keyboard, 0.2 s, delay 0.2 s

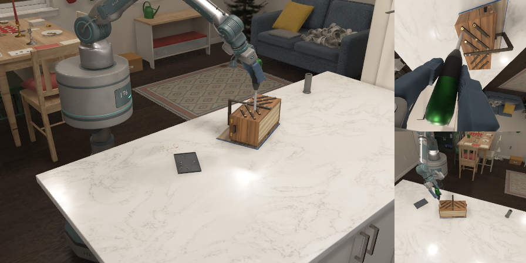R 232 590 1594, 45 86 26, -48 -1 88, 36. Base. Camera 1674, -1 47 88, 100 1 0

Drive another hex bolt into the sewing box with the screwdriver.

> x36
